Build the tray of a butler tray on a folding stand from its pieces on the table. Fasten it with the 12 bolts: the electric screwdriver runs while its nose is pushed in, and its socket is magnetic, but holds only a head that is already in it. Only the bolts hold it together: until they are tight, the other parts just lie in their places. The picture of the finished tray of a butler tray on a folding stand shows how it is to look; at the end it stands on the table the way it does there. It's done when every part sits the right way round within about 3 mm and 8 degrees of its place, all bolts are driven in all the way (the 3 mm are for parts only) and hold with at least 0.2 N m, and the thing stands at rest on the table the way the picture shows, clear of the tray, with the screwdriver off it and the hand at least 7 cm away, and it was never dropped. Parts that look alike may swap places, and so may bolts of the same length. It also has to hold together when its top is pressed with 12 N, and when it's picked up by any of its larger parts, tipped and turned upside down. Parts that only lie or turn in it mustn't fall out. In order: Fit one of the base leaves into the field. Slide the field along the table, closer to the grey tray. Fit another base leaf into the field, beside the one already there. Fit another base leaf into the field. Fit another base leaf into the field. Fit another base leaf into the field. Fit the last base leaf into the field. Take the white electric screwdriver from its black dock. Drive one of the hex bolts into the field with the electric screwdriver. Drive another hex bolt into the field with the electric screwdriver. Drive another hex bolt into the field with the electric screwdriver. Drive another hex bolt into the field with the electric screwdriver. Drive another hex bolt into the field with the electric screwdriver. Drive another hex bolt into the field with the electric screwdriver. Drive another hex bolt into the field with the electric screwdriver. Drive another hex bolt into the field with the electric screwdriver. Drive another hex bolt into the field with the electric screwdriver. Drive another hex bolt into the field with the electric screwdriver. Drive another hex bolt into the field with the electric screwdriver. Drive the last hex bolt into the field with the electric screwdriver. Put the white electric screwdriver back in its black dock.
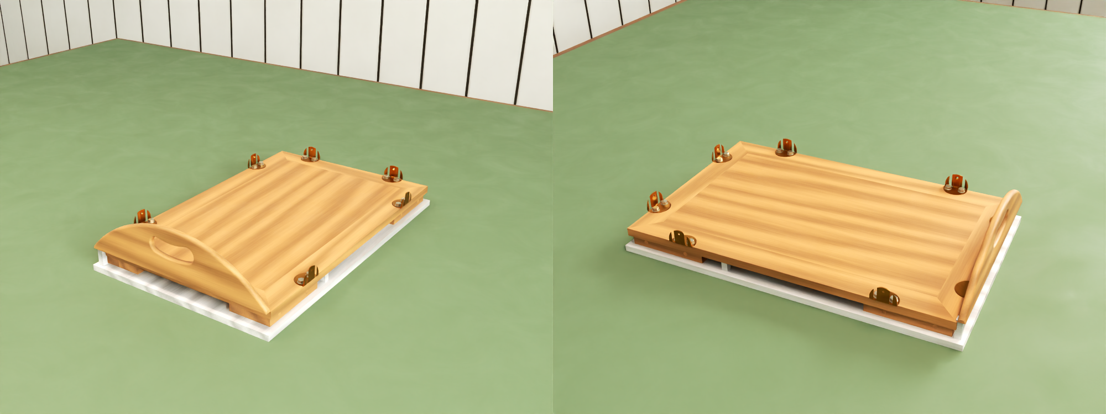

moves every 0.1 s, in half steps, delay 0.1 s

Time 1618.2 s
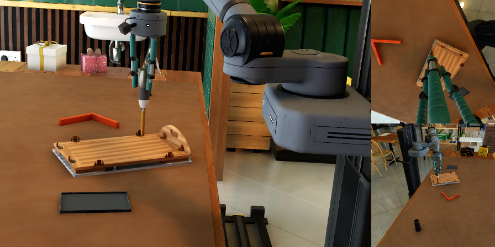C516 R476588648498600503600502505037e505503595

R500494500500498500500
R500494500501494501500
R500494500501492501500
R500492500500492500500
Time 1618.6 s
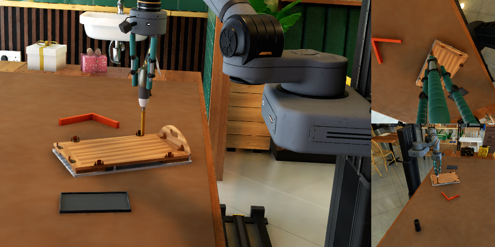C516 R476587648498600503600502508037e505503595

R500494500500498500500
R500496500500504500500
hold
R501496499500500500500
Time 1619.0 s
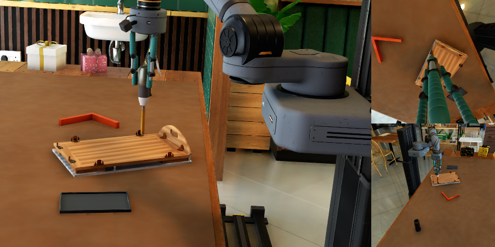C516 R476586648498600503600501508037e505502595

R501496499500498500500
hold
R500498500
hold
hold
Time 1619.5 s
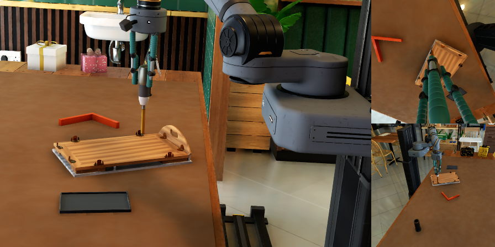C516 R476586648498600503600501509037e505502595

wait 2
R500496500
R503488500
R503480500
R504474502
R503472503
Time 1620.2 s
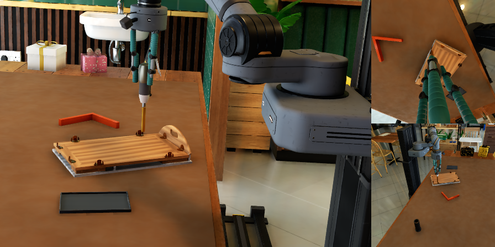C516 R476584648498600503600501509037e505501595

R504474504
R501482504
R501490501
R500496500
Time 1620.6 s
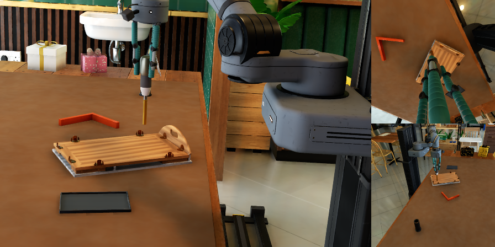C516 R477579649498600503600501509037e506499595

hold
hold
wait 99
R500492500
R499482499
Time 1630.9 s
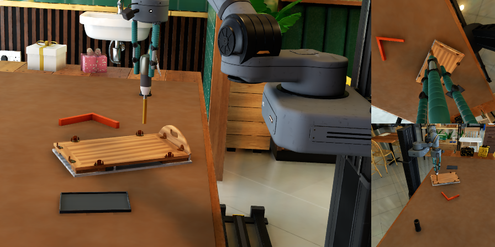C516 R477579649498600503600501509037e506499595

R494464497
R490442493
R486430491
R481434488
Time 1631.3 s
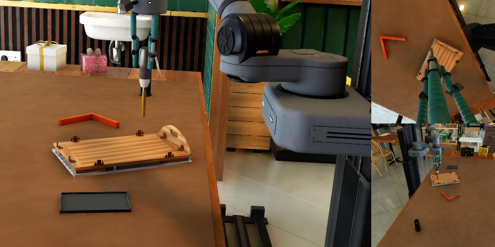C516 R475571648498600503600501509037e505495595

R479450489
R480470491
R486486494
R494494497
